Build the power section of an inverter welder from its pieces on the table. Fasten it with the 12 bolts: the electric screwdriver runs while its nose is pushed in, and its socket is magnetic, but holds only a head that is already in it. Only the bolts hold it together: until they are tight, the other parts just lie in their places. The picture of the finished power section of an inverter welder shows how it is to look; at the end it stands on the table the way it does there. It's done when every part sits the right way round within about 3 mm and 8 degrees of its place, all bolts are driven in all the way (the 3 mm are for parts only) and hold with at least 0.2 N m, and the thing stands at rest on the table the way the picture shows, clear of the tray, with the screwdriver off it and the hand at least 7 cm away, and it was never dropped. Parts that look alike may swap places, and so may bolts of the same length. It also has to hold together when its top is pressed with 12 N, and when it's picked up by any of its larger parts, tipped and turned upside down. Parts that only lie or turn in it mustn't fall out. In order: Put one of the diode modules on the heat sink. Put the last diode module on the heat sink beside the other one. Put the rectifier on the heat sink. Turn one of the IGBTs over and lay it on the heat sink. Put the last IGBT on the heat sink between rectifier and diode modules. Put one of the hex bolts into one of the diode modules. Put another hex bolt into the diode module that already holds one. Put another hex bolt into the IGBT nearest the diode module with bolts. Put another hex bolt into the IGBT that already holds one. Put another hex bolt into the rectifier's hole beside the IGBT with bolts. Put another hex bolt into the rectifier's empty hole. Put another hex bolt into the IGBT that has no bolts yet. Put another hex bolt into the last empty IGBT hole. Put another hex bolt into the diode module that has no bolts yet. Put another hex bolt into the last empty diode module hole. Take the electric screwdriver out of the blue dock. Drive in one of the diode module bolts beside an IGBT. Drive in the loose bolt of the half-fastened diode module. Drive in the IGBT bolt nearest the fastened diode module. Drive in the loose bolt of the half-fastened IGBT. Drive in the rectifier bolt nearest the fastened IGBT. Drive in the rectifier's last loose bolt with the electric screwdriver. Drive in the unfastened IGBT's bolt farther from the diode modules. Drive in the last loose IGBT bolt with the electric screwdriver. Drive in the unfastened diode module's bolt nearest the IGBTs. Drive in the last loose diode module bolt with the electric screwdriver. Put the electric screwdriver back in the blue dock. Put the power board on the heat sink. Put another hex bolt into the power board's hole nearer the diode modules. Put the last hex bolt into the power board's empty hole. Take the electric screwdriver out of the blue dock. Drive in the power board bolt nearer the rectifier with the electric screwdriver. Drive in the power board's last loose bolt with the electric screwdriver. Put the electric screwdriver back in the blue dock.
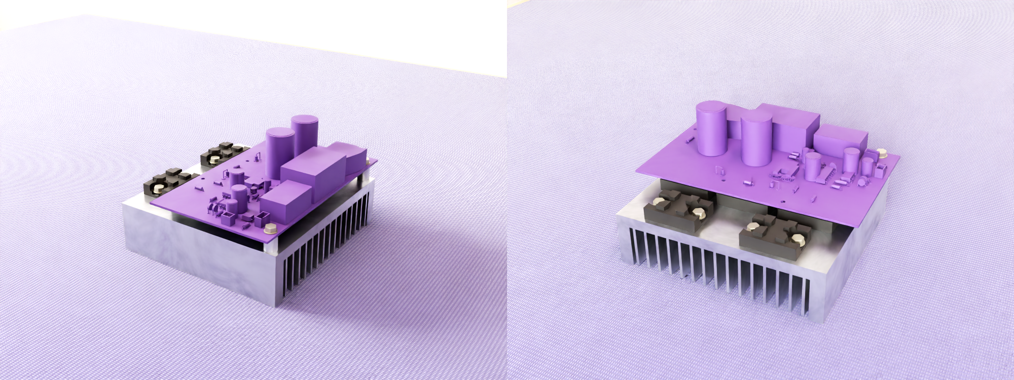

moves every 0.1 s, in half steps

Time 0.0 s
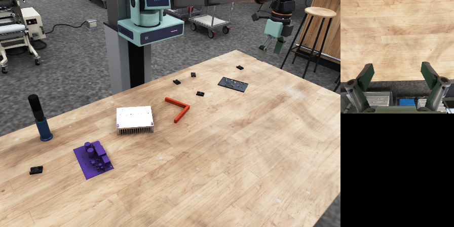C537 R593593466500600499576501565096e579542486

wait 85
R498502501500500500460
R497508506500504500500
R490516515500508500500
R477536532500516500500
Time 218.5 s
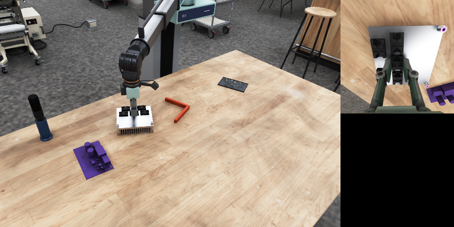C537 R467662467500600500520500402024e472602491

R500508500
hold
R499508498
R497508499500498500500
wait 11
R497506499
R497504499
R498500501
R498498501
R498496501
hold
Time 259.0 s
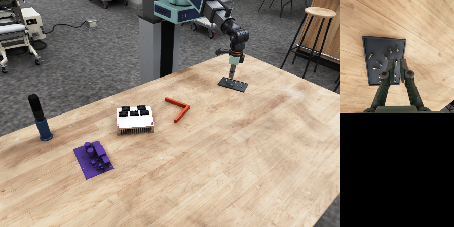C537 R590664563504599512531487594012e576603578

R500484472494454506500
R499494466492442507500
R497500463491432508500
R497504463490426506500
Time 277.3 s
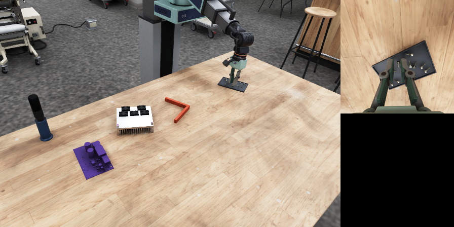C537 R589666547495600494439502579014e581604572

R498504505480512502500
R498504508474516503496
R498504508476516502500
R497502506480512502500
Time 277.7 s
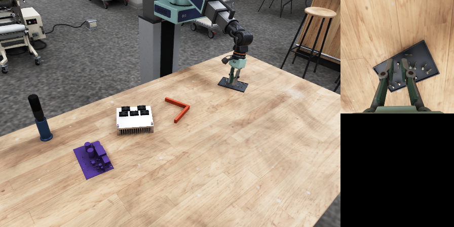C537 R589667548493598482444511582011e581605579

R498502504487508501500
R498500501
hold
hold
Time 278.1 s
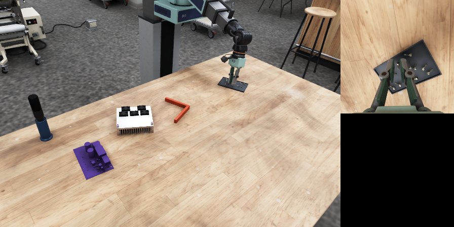C537 R589667548492597477447515583013e581606582

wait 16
R500502500499500503500
R500506500
R500508500499502503500
R500510500
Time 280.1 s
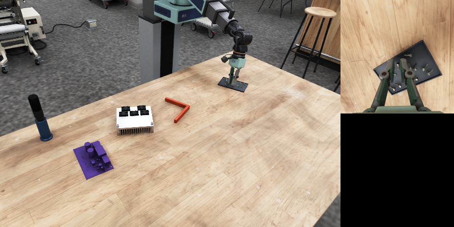C537 R589667548491597477447515583013e582606582

R500512500
R500514500
R500516500
R500516500
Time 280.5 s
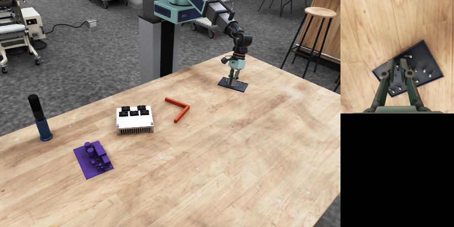C537 R589670548490597477448515584013e582608582

R500516500
R500516500
R500516500
R500498500
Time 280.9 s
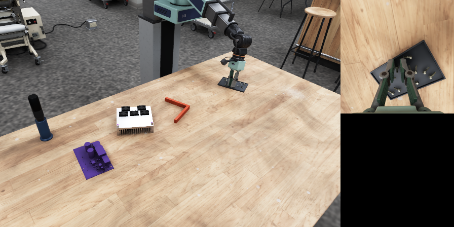C537 R588671548490597477448515584012e582610582

hold
hold
hold
R500500500
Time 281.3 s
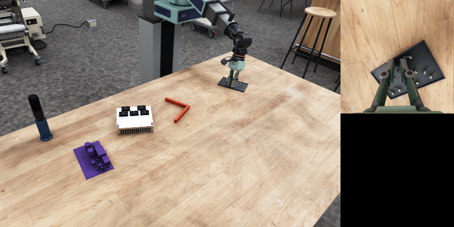C537 R589671548490597477448515584013e582609582

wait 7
R500500500500500500487
hold
hold
hold
hold
hold
hold
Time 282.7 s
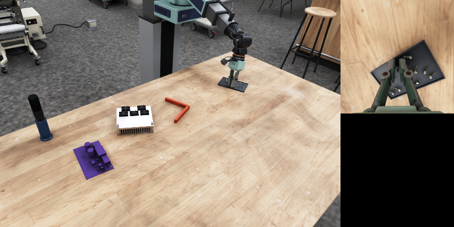C537 R589671548490597477448515584008e582609582

hold
R500498500
R502488499
R501472497
R492448493499500503500
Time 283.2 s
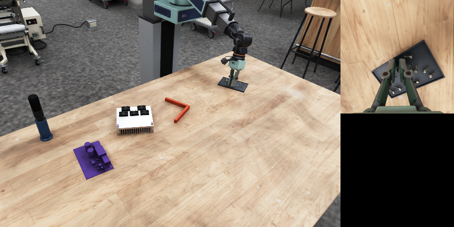C537 R589669548490597477448515584008e582608582

R478430485497500506500
R449432467493500516500
R420446449489500522500
R398466429486500528500
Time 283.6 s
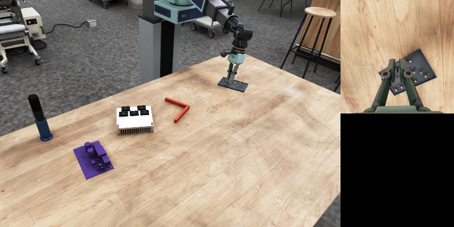C537 R584660545486596475447514584008e580600580

R388480419483502535500
R384488412482502538500
R382490408480500539500
R378492406480500539500
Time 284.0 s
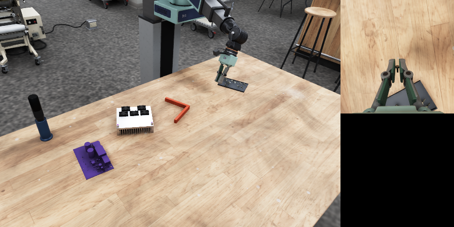C537 R565656531467588466445512583008e573601572

R375494405480498539500
R374496403478498538500
R373494406478498538500
R375494410478498538500
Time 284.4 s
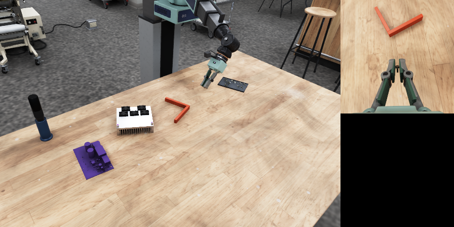C537 R548656518453577458442509581008e565607563

R376494414478498538500
R374494415478498538500
R374494415478498538500
R373496413478498538500
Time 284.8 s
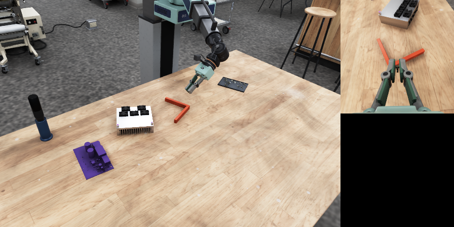C537 R526654502438559448440507580008e555614555

R372496412478498538500
R374494411478496538500
R375494410477496536500
R375492410477496536500
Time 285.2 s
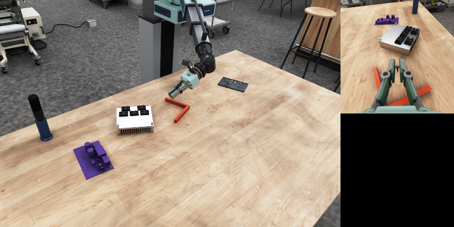C537 R508654490430541442438504578008e542624545

R378494410477496536500
R389500418479496532500
R408508430483496528500
R438518452488496519500
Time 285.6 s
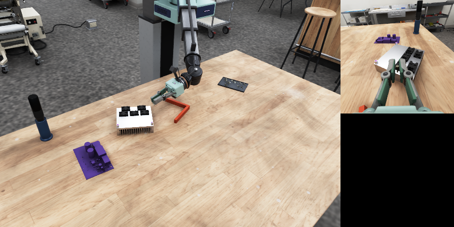C537 R488653475425519437436501577008e529633534

R464524472493498511500
R483520487
hold
hold
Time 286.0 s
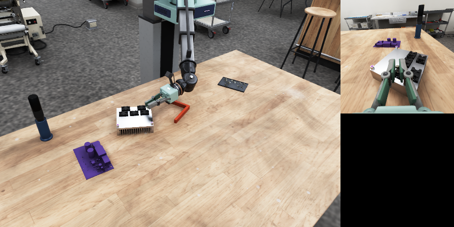C537 R484656471425513436435501576008e525639531

hold
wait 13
R503502501501500502500
R504506500503502501500
R504508500
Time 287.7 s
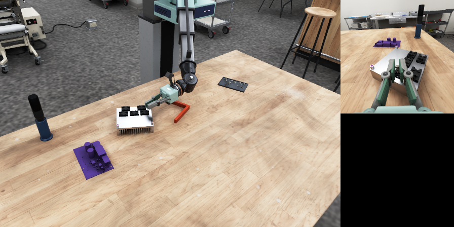C537 R484656471424513436435500576008e526640531

R503510501
R500510500
R500512500
R500512500
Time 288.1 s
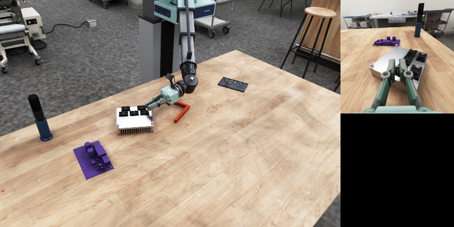C537 R484658471424514437436500577008e526641530

R500512500
R500510500
R500508500
R500508500
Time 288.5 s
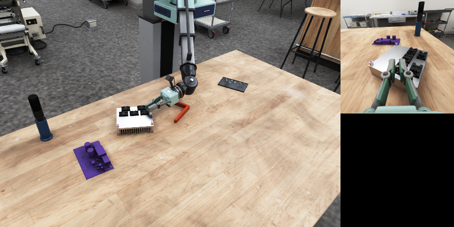C537 R484660471424514437436500577008e526642530

R500508500
R500508500
R500508500
R500510500
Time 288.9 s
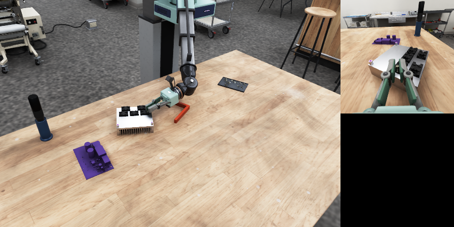C537 R484660471424513436436499577008e526643530

R500500500
hold
hold
hold
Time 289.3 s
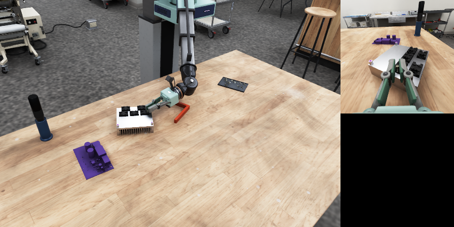C537 R484660471424513436436499577008e526643530

R500500500500500500500
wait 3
R500500500500500500514
R500500500500500500505
hold
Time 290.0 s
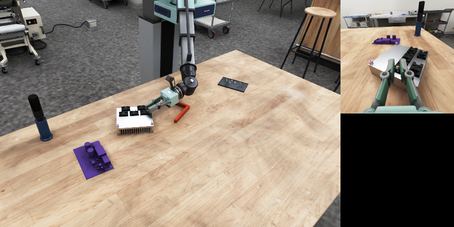C537 R484660471424513436436499577011e526643530

hold
hold
hold
hold
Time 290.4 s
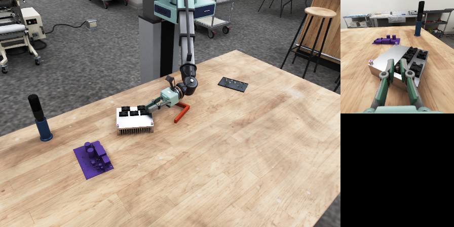C537 R484660471424513436436499577013e526643530

hold
hold
hold
hold
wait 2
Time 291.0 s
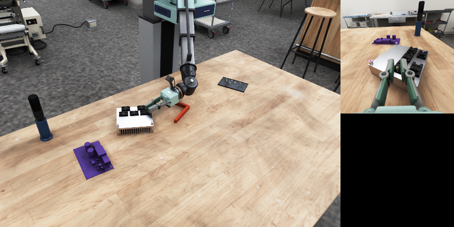C537 R484660471424513436436499577013e526643530

hold
hold
hold
hold
hold
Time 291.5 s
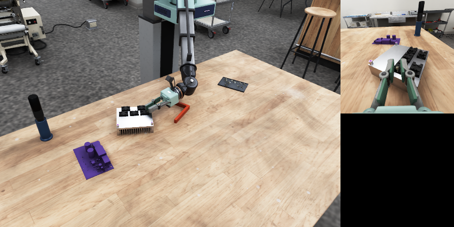C537 R484660471424513436436499577013e526643530

hold
hold
hold
hold
hold
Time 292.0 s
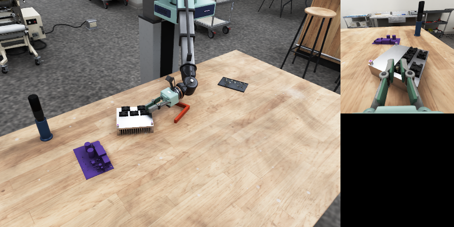C537 R484660471424513436436499577013e526643530

hold
hold
hold
hold
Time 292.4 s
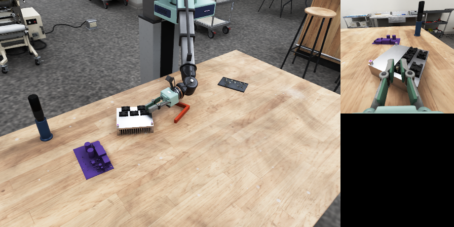C537 R484660471424513436436499577013e526643530

hold
hold
hold
hold
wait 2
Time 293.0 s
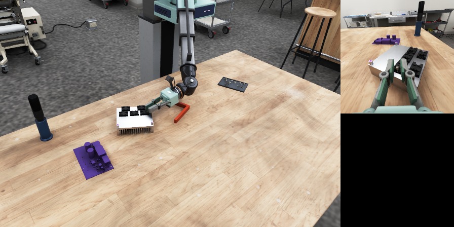C537 R484660471424513436436499577013e526643530

hold
hold
hold
hold
hold
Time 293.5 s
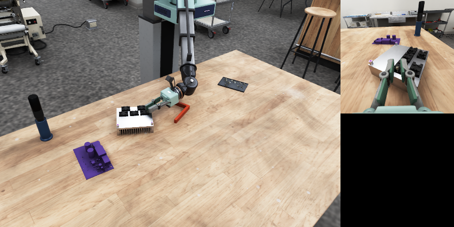C537 R484660471424513436436499577013e526643530

hold
hold
hold
hold
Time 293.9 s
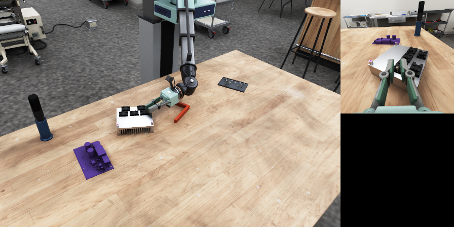C537 R484660471424513436436499577013e526643530

hold
hold
hold
hold
hold
